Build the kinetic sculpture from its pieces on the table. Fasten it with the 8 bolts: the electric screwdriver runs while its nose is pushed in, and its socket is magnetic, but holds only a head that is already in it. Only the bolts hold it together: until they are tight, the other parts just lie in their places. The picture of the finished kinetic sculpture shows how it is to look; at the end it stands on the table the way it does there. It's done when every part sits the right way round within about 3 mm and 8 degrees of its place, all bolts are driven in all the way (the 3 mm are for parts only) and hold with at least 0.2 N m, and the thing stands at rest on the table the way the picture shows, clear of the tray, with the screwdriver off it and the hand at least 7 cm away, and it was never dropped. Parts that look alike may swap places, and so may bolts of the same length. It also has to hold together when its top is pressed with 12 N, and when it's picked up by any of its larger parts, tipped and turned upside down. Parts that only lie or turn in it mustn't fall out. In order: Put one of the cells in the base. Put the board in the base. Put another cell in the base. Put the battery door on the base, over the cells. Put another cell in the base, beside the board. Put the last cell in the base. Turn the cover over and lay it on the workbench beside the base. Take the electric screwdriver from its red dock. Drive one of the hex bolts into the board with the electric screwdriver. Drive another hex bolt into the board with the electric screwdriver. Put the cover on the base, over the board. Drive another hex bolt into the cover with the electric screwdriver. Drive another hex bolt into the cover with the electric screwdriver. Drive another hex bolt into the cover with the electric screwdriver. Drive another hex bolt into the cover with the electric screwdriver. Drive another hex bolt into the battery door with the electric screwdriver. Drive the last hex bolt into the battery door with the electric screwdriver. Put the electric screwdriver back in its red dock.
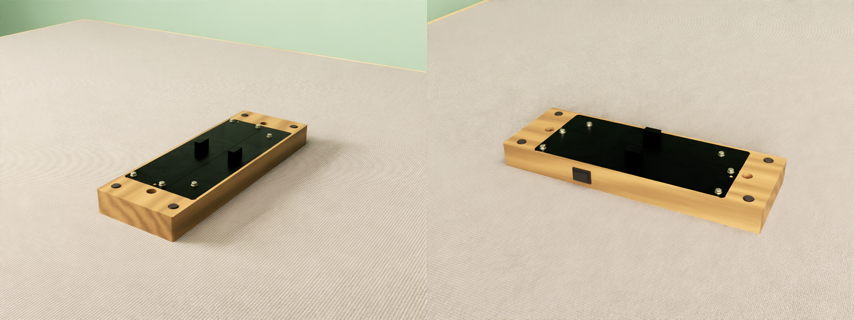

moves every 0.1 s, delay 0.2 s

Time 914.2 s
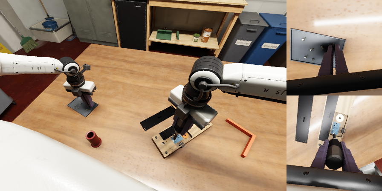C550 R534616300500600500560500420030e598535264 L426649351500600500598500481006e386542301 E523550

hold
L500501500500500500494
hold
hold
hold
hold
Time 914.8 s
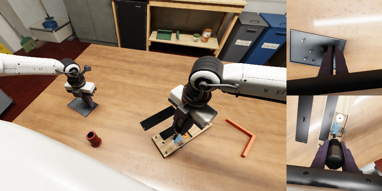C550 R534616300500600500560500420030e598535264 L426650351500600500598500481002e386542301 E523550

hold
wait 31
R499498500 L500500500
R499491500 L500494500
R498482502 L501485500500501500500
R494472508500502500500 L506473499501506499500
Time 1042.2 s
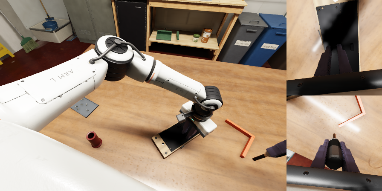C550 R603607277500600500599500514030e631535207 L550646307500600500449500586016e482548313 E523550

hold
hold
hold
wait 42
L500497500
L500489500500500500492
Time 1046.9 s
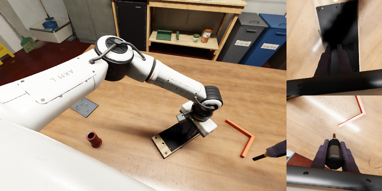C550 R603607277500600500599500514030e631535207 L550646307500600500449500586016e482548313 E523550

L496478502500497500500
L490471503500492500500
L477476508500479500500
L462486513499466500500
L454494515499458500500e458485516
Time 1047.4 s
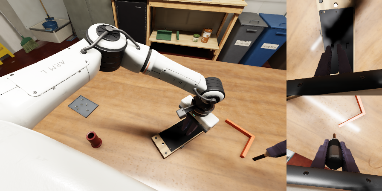C550 R603607277499600500599500514030e630535207 L545635309500600501437500577016e475540317 E523550

L452496513499456501500
L453497513499457501500
L453498513500457500500
L453498515500456500500
L453498515499456501500e456492501
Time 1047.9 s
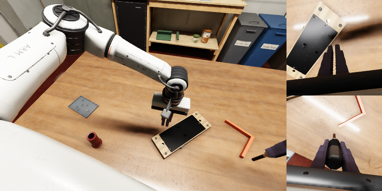C550 R603608277499600500599501514030e631536207 L519634317501600500400501508007e451535324 E523550

L454498515499456501500
L454497515500457501500
L454498516500457501500
L454501516500456500500e458497490
L454502518500456500500
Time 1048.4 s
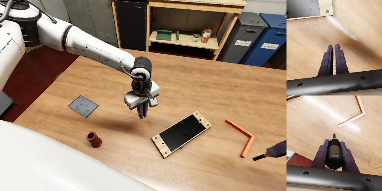C550 R603607277500600500599500514030e631535207 L494631325501600500427500432007e426531323 E523550

L454500520500457501500
L455500519500457501500
L455501516500457501500
L454502514500457501500e463510480
L453502514500457500500
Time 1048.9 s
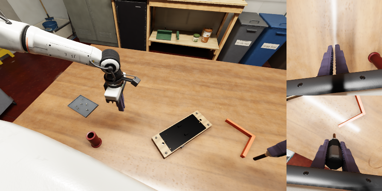C550 R603606277499600500599500514030e631535207 L469631335501600500500500400007e404531314 E523550

L451503514500457500500
L453502515500457501500
L454502515500457501500
L453502515500456501500
L452502515500456501500
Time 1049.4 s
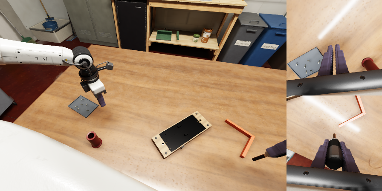C550 R603608277499600500599501514030e631536207 L444633343501600500573499432007e387536302 E523550

L454503517500457500500
L460508515500463500500
L467515511500469501500
L479522507500480501500
L490527504501491501500
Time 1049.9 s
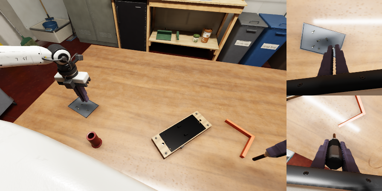C550 R603607277500600500599500514030e631536207 L421637351501600499600499499007e381539295 E523550

L497525501
L500519500
L500510500
L500504499
hold
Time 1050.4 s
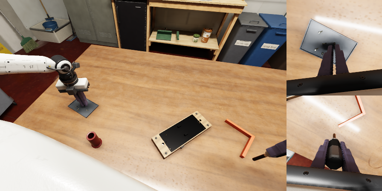C550 R603607277500600500599500514030e631535207 L419648352500600500600500507007e384541298 E523550

hold
hold
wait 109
L500503500
L501508499500501500500
L501510498
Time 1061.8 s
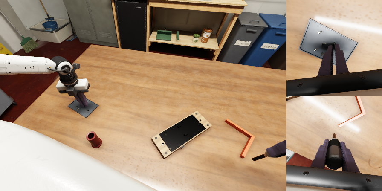C550 R603607277500600500599500514030e631535207 L419649352500600500600500507007e384541298 E523550

L500509499
L500505501
hold
hold
L500501500500500499493
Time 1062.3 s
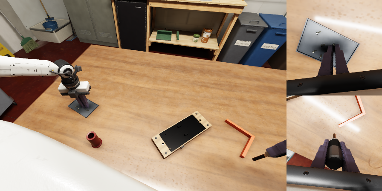C550 R603607277500600500599500514030e631536207 L419652352500600500600500506007e385542299 E523550

hold
L500501500500500500500
hold
hold
hold
hold
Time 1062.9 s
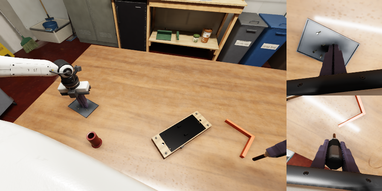C550 R603607277500600500599500514030e631536207 L419652352500600500600500506002e385542299 E523550

hold
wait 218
R498499501 L500500500
R492498504 L501494500
R484497508500499500500 L502486499500501500500
R472496513500498500500 L505474499501506500500
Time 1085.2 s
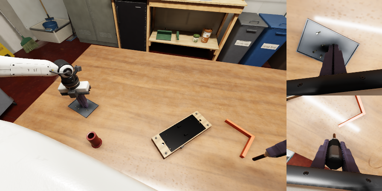C550 R603607277500600500599500514030e630535208 L419652351500600500600500506002e384542299 E523550

R462496518500498500500 L511469498502513500500
R456495521500497500500 L526478495505525499500
R454496523 L538491492507536499500
R455497524500498501500e483495543 L545497491507541498500
R456498524500497501500 L547498490506541496500e505497506
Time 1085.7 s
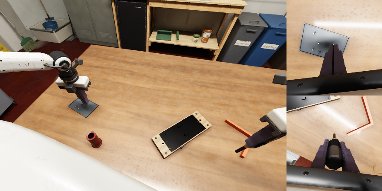C550 R584606286500600500598500518030e626535227 L427640350502600506597500478002e381540295 E523550

R457497524501497500500 L548497488507540494500
R456496524501497500500 L549496486507540492500
R456494524501497500500 L551497484506539489500
R455491524 L553496484506537486500
R454493524501498501500 L554498484506534483500e507502508
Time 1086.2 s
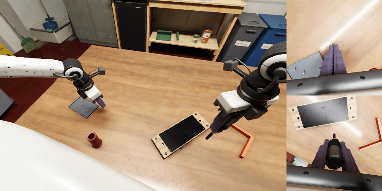C550 R560606299500600499597500523030e613533250 L453640343519597512554500416002e384541298 E523550

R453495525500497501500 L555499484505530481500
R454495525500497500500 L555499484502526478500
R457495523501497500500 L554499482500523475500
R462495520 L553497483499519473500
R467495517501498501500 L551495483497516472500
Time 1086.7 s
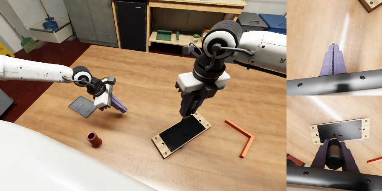C550 R535602312500600499596500527030e592532267 L483638334554584499499499400002e389545304 E523550

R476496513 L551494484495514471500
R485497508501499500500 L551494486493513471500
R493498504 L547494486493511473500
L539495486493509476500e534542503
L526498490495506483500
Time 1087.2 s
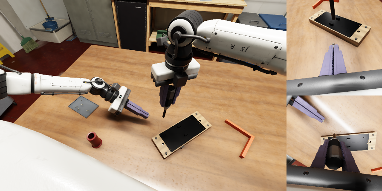C550 R522600319500600500595500530030e580531273 L511636325585545472469499405000e403569306 E523550

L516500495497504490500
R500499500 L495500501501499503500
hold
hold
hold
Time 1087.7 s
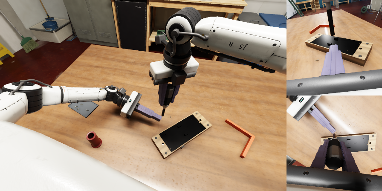C550 R522600320499600500595501530030e580531273 L518634322589529465463500407000e407574307 E523550

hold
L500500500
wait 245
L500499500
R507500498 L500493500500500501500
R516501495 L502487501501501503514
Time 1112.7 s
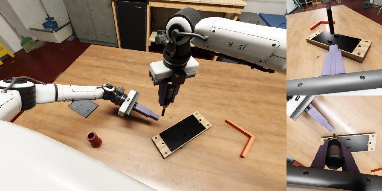C550 R522600320499600500595500530030e580531273 L518634322589530465463500407000e408574307 E523550

R529503490 L508490502506507513509
R541504487 L513498503512513525500
R547504486 L514503508517516531500
R548504486 L511507511519518532500e555451532
R547504485 L510507514521520529500
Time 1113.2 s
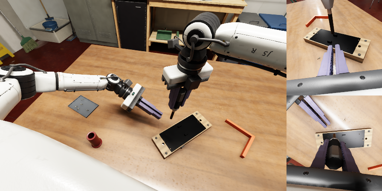C550 R536602315499600501595500530030e596532265 L522631323573555460452500412008e417559318 E523550

R548504485 L511506516523522526500
R548503485 L514504516523526522500
R547503484 L516503515523529518500
R546504484 L517503514522532513500
R546504485 L517504514520533510500e551489489
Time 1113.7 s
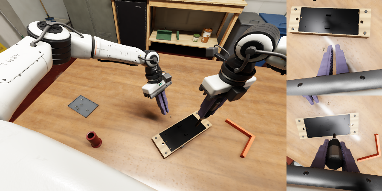C550 R562604307499600500595501530030e613534249 L529634331521594472419501441008e453541324 E523550

R547503486 L516510512517529506500
R547504486e518499469 L514518510514523503500
R543504486 L507526506508513501500
R537503488 L502529502503505500500
R527503491 L500525500501501500500
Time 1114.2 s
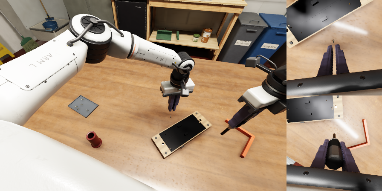C550 R587608299499600500595501530030e624537232 L537642338500600499401500489008e472543319 E523550

R517500495 L501515500
R507499497 L500507499
hold
L500500500
hold
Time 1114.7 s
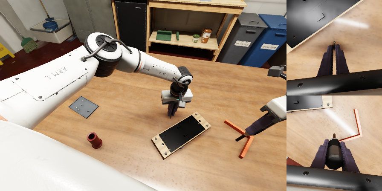C550 R598610295499600500595501530030e626538226 L537651338500600500400500491008e474548317 E523550

hold
hold
hold
R500499500
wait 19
L500501500
L499504500
L498508499500501500500
L498508499
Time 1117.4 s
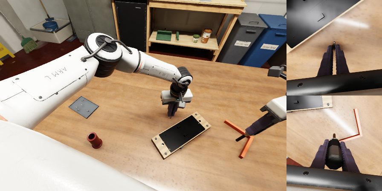C550 R598610295499600500595501530030e626538226 L537652338500600500400500490008e474548317 E523550

L499507499
hold
L499502499
L499502499500500500492
hold
hold
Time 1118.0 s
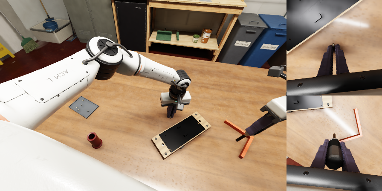C550 R598610295499600500595501530030e626538226 L536655337500600500400500491008e474550317 E523550

hold
hold
hold
hold
hold
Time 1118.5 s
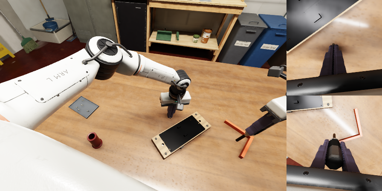C550 R598610295499600500595501530030e627538226 L536655337500600500400500491001e474550317 E523550

hold
hold
hold
hold
hold
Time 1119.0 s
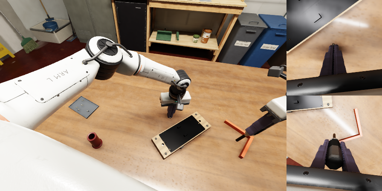C550 R598610295499600500595501530030e627538226 L536655338500600500400500491001e474550317 E523550

hold
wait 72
R498499501 L501499499
R491498503 L501492500
R481497506 L499482500499498500500
R467496509 L496470496495493499500
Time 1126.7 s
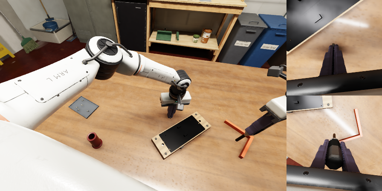C550 R596610296499600500595501530030e626538227 L536653337500600500400500491002e473549317 E523550

R456495512 L493467491490485498500
R452494514 L487477487484475496500
R452494515 L483490484479468492500
R452495514 L484496483476467488500
R451495514 L486496483475468484500
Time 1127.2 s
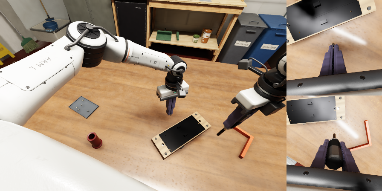C550 R574607303500600500595500530030e618537242 L531641332510597480410501457002e459544323 E523550

R452495515e472495532 L489496483475472479500
R453494516 L490496484475476474500e433535489
R453493516e468496530 L491494486475479471500
R453492516 L491492490478481469500
R453496514 L490495491482484469500
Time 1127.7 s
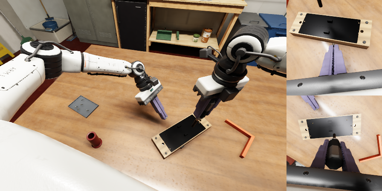C550 R548605311500600500595500530030e603536260 L526639324561566457442500418002e426560319 E523550

R455495515 L491495494486487472500
R458494514 L493498496491491481500
R465496511 L496501497496495489500
R476497508 L499502498
R486498505 L501501498499500499500
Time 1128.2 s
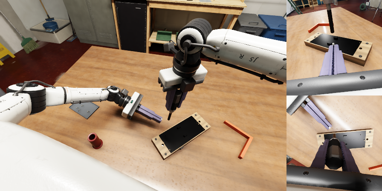C550 R525604318500600500595500530030e583536272 L521638321589525462461500408002e413579306 E523550

L501500500
R499499500
hold
hold
hold
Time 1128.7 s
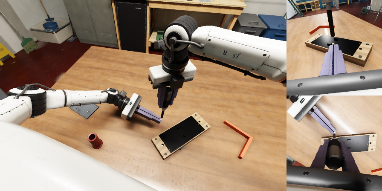C550 R521604320499600500595500530030e580536273 L521638321589524462461500408002e413580306 E523550

hold
hold
hold
R500498500 L500499500
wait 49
R500503500
R500509501
R500511501
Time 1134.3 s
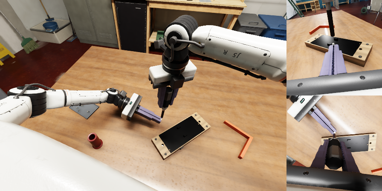C550 R521604320499600500595500530030e580536273 L521638321589524462461500408002e413580306 E523550

R500508501
R500505501 L500499500
R500504500
hold
R500501500
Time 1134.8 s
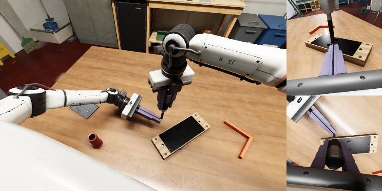C550 R521608320499600500595500530030e580538273 L521638321589524462461500408002e413580306 E523550

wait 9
L500499500500500499500
hold
hold
hold
hold
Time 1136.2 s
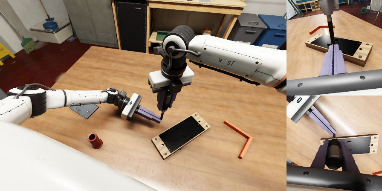C550 R521609320499600500595500530030e580538273 L521638321590524462461500408002e413580306 E523550

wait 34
R500500499500502500500
R500500499500508500500
R500500500499515500500
R500500500499522500500
R500500500500525500500
R500500500500526500500
R500500500500526500500
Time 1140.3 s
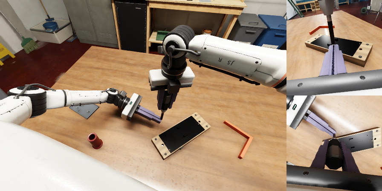C550 R521609320499600500600501504030e580538273 L521638321589524462461500408002e413580306 E523550

R500500500500526500500
R500500500500526500500
R500499500499526500500
R500499500499526500500
R499499500500526499500
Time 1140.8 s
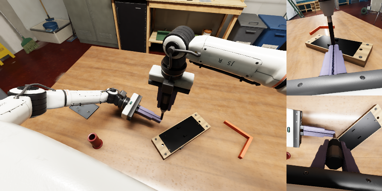C550 R521609320499600501590501456030e580539273 L521637321590523462461500408001e413580306 E523550

R499498500500526499500
R499498500500526500500
R499499500500524500500
R499499499500518500500
R499499499500511500500
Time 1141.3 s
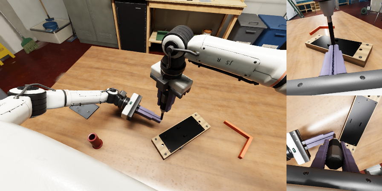C550 R521609320500600501559501419030e579538273 L521637321590523462461500408001e413580306 E523550

R500499499499505500500
R500499500499499500500
R499499500500493500500
R499499500500489500500
R500499500500489500500
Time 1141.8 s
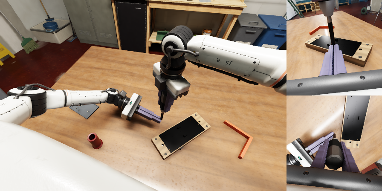C550 R520609320500600501548500413030e579538273 L521638321590523462461500408002e413580306 E523550

R500499500500492501500
R500499500500496501500 L500500499
hold
hold
hold
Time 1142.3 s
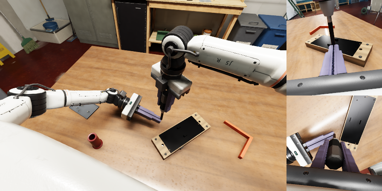C550 R520609320500600500560500420030e579539273 L521638321590523462461500408002e413580306 E523550

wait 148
L500501500500500500515
L500501500500500500507
hold
hold
R501496499
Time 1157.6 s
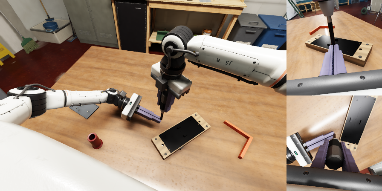C550 R520609320500600500560501420030e579539273 L521638321590523462461500408010e413580306 E523550

R502490498
R503488492
R505494480
R506501467 L500500497501500502500
R508505457 L499502489503500507500
